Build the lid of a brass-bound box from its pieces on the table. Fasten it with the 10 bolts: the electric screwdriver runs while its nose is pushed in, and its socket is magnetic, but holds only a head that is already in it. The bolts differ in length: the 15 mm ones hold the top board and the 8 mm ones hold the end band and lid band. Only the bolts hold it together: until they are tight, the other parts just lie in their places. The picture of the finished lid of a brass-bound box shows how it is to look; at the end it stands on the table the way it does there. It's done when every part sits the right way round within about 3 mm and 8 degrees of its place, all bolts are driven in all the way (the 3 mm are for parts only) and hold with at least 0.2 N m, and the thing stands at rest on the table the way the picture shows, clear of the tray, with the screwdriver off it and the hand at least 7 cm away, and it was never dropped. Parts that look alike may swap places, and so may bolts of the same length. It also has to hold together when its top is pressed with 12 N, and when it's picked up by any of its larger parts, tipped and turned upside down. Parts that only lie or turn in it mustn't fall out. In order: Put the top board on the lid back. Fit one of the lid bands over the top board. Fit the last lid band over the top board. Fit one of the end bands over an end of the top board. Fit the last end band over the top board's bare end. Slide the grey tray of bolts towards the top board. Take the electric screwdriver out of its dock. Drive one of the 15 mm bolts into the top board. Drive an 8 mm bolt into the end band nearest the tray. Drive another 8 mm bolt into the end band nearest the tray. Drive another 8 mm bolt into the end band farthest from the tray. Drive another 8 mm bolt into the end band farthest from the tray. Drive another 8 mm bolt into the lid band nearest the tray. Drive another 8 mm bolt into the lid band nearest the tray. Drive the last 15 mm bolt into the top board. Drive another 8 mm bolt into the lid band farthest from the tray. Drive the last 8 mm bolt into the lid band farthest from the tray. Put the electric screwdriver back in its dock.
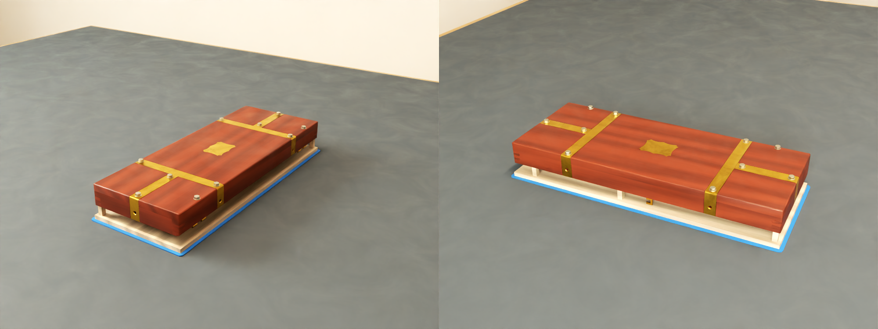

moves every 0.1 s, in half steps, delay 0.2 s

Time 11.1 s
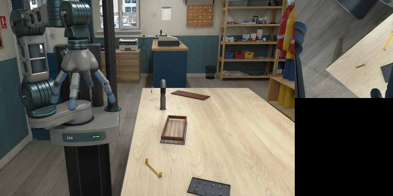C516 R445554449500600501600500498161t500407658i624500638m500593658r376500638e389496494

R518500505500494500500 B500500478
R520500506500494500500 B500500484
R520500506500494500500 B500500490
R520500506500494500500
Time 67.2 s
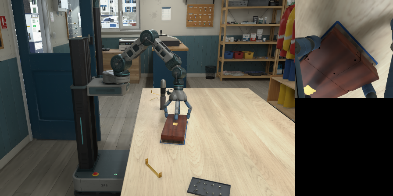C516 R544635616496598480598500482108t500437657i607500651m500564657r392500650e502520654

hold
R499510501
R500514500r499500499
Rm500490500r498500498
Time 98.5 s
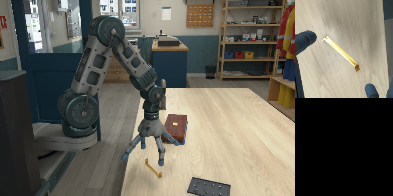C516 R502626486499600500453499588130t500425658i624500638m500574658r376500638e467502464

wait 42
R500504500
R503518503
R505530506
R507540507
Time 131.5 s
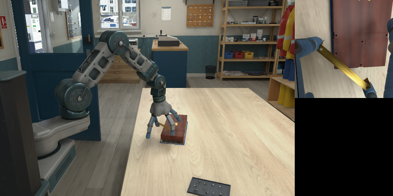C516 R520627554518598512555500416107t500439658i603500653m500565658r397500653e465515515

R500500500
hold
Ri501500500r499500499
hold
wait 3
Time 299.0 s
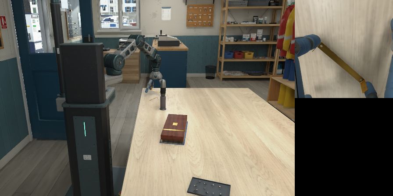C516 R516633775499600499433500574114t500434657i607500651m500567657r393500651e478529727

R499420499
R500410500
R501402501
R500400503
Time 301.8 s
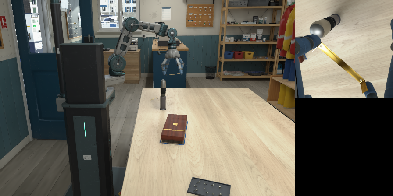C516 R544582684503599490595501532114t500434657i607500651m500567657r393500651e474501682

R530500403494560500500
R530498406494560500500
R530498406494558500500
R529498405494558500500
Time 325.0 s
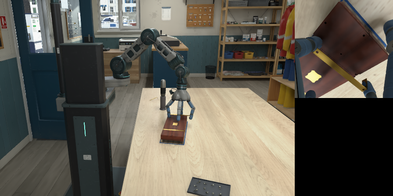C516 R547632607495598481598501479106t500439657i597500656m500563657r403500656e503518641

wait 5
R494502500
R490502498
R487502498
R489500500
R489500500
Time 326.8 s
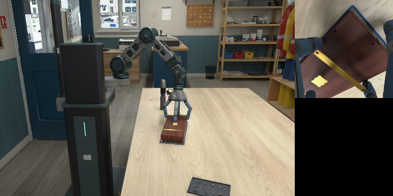C516 R542632607495598481598501480106t500439657i597500656m500564657r403500656e501516641

R497502500500504500500m500479499
R499502499
R499500499500502500500
hold
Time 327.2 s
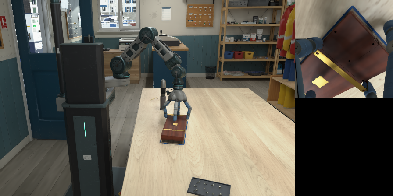C516 R542633607495598481597500477106t500440657i597500656m500565657r403500656e501516641

R499502501
R500502500500498500500
R501500501
hold
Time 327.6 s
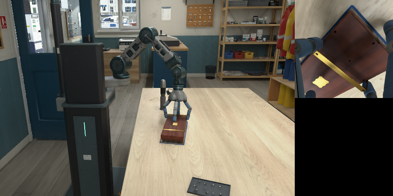C516 R542633607495598481597500477106t500440657i597500656m500565657r403500656e501516641

R500502500
R500502500
hold
hold
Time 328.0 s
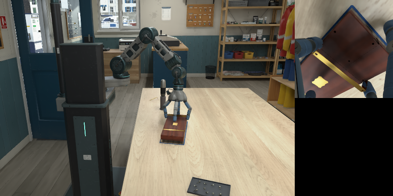C516 R542633607495598481598500478106t500439657i597500656m500564658r403500656e501516641

hold
Re497508511
hold
hold
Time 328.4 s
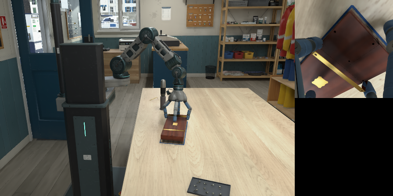C516 R542633607495598481598501478106t500439657i597500656m500564658r403500656e501517642

hold
Rt500510500m500481499
R500502500m500482499
R500504500t500508500m500485499
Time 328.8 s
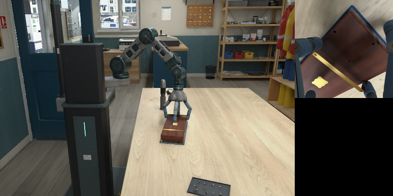C516 R542633607495598481598501478106t500439657i597500656m500564658r403500656e501517642

R500506500
hold
R497504500
R497506500
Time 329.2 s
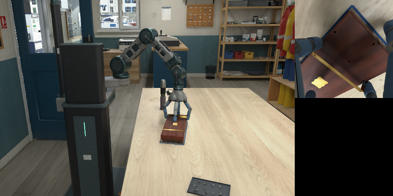C516 R542633607495598481598501478106t500439657i597500656m500564657r403500656e501517642

hold
R499508501
R500510500
R500512500
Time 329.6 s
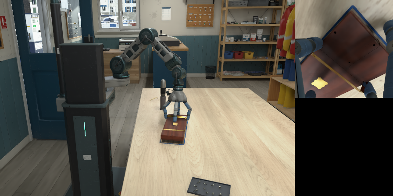C516 R542634607495598481598501478106t500440657i597500656m500565657r403500656e501518642

R500516500
R500518500
hold
hold
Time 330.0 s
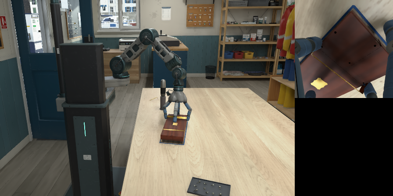C516 R542634607494598481598501479107t500439656i597500656m500565657r403500656e502518642

R500500500500500500500
R500498500500500500500
hold
hold
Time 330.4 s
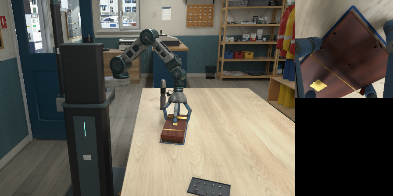C516 R542635607494598481598502479107t500439657i597500656m500565657r403500656e502518642

hold
hold
hold
hold
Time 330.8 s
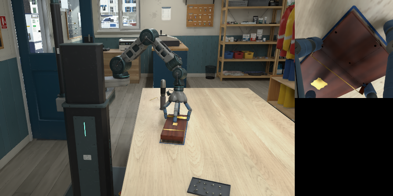C516 R542634607493598481598503479107t500439657i597500656m500565657r403500656e502519642

hold
hold
R500508500500502494500
R503504500
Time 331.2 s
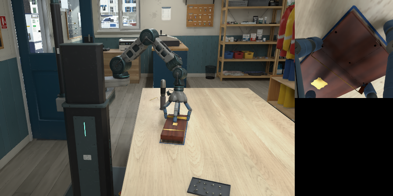C516 R542634607493598481598503479107t500440657i597500656m500565657r403500656e502519642

hold
R504508502
hold
R499508501
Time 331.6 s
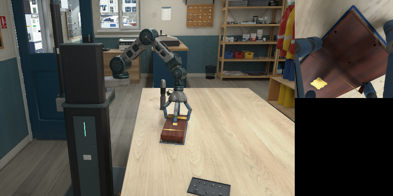C516 R542634607494598481598502479107t500438657i597500656m500564657r403500656e502518642

hold
R501500499500500500500
hold
hold
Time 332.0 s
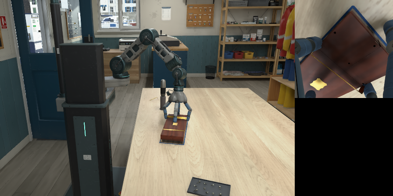C516 R542634607494598481598502479107t500439657i597500656m500565657r403500656e502518642

hold
hold
hold
hold
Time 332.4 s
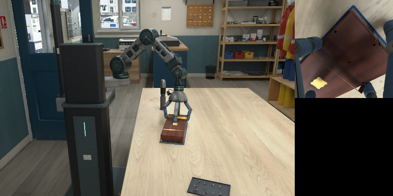C516 R542634607494598481598502479106t500439657i597500656m500564657r403500656e502518642

hold
hold
hold
hold
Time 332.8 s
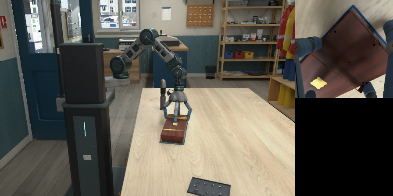C516 R542634607494598481598502479107t500439657i597500656m500564657r403500656e502518642

hold
hold
hold
hold
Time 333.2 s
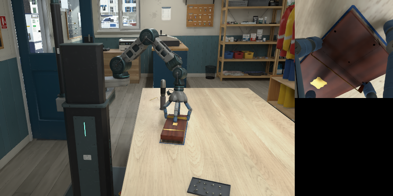C516 R542634607494598481598502479106t500439657i597500656m500564657r403500656e502518642

hold
hold
hold
hold
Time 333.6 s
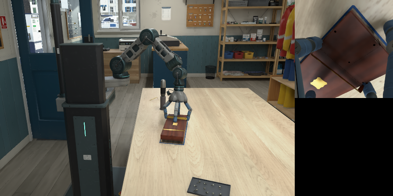C516 R542634607494598481598502479106t500439657i597500656m500564657r403500656e502518642

hold
hold
hold
hold
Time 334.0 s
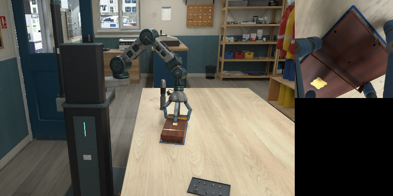C516 R542634607494598481598502479107t500439657i597500656m500564657r403500656e502518642

hold
hold
hold
hold
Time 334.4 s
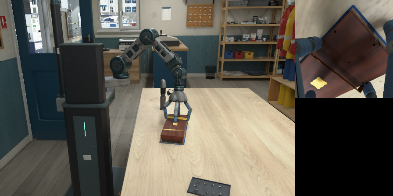C516 R542634607494598481598502479106t500439657i597500656m500564657r403500656e502518642

hold
hold
hold
hold
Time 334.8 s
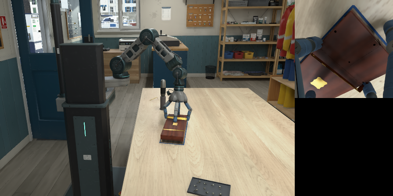C516 R542634607494598481598502479106t500439657i597500656m500564657r403500656e502518642

hold
hold
hold
hold
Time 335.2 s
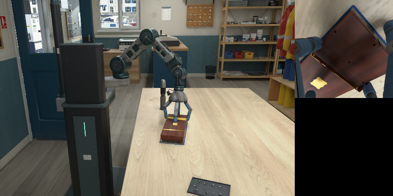C516 R542634607494598481598502479106t500439657i597500656m500564657r403500656e502518642

hold
hold
hold
hold
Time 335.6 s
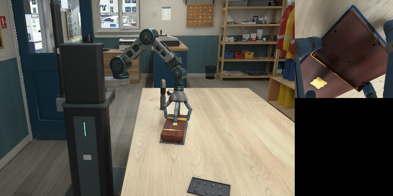C516 R542634607494598481598502479106t500439657i597500656m500564657r403500656e502518642

hold
hold
hold
hold
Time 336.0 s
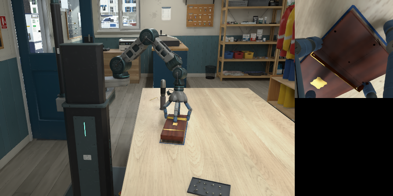C516 R542634607494598481598502479106t500439657i597500656m500564657r403500656e502518642

hold
hold
hold
hold
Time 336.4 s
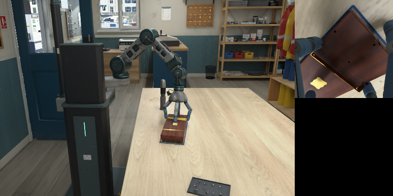C516 R542634607494598481598502479106t500439657i597500656m500564657r403500656e502518642

hold
hold
hold
hold
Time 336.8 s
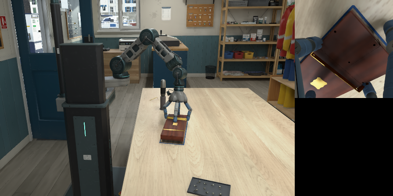C516 R542634607494598481598502479107t500439657i597500656m500564657r403500656e502518642

hold
hold
hold
hold
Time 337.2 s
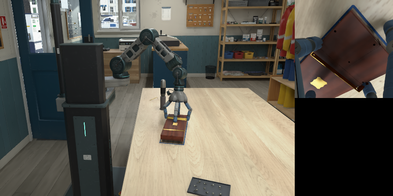C516 R542634607494598481598502479106t500439657i597500656m500564657r403500656e502518642

hold
hold
hold
hold
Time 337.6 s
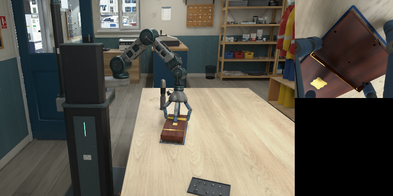C516 R542634607494598481598502479106t500439657i597500656m500564657r403500656e502518642

hold
hold
hold
hold
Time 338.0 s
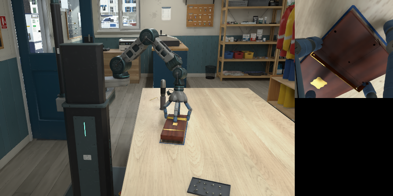C516 R542634607494598481598502479106t500439657i597500656m500564657r403500656e502518642

hold
hold
hold
hold
